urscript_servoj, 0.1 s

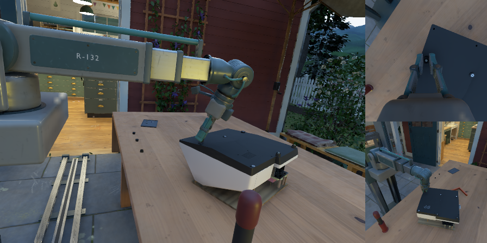R joints 3 89 59 62 15 -105 43, 568 27 935, -27 26 -93, 70 72 0, 15. Torso joints 668. Base. Camera 261 -583 1163, 35 90 -26, 94 -33 10
servoj([0.0543, 1.5489, 0.059, 0.062, 0.2570, -1.8378, 0.7491])
rq_move(216)
set_torso([0.668])
set_base([0.000, 0.000, 0.0000])

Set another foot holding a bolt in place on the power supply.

servoj([0.0526, 1.5421, 0.059, 0.062, 0.2570, -1.8307, 0.7488])
rq_move(229)
